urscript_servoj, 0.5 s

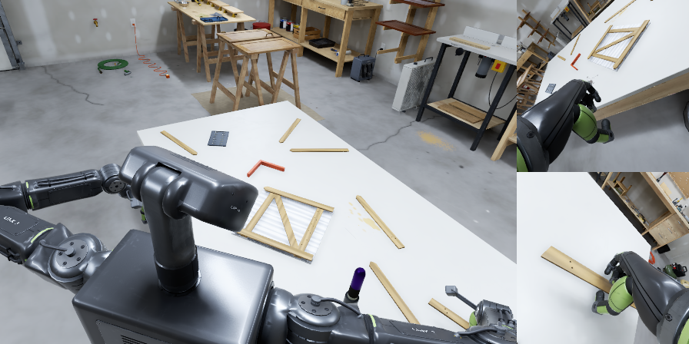R joints 66 80 -104 62 91 -20 22, 419 -685 9, 0 1 -100, 85 -53 0, 23, tips 17 21 106, 17 73 107, 7 44 74, -10 40 66, -22 39 59. L joints 106 85 -114 125 83 -46 7, 401 290 171, 0 0 -100, -82 57 0, 24, tips 16 -20 107, 16 -74 107, 6 -43 74, -10 -40 66, -21 -39 59. Torso joints 399. Base. Camera -279 -202 942, 78 20 -59, 28 -96 4
servoj([1.1588, 1.4028, -1.8101, 1.0754, 1.5803, -0.3487, 0.3781]) # right
rq_move(194) # right
set_thumb([0.017, 0.021, 0.106]) # right
set_index([0.017, 0.073, 0.107]) # right
set_middle([0.007, 0.044, 0.074]) # right
set_ring([-0.010, 0.040, 0.066]) # right
set_little([-0.022, 0.039, 0.059]) # right
servoj([1.8580, 1.4804, -1.9852, 2.1785, 1.4437, -0.8048, 0.1218]) # left
rq_move(191) # left
set_thumb([0.016, -0.020, 0.107]) # left
set_index([0.016, -0.074, 0.107]) # left
set_middle([0.006, -0.043, 0.074]) # left
set_ring([-0.010, -0.040, 0.066]) # left
set_little([-0.021, -0.039, 0.059]) # left
set_torso([0.399])
set_base([0.000, 0.000, 0.0000])

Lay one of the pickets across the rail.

servoj([1.1136, 1.3728, -1.7854, 1.0131, 1.7309, -0.3250, 0.2107]) # right
set_thumb([0.016, 0.020, 0.106]) # right
set_index([0.016, 0.073, 0.107]) # right
set_ring([-0.010, 0.040, 0.065]) # right
set_thumb([0.016, -0.019, 0.107]) # left
set_little([-0.021, -0.039, 0.060]) # left
set_base([0.000, 0.000, -0.0001])
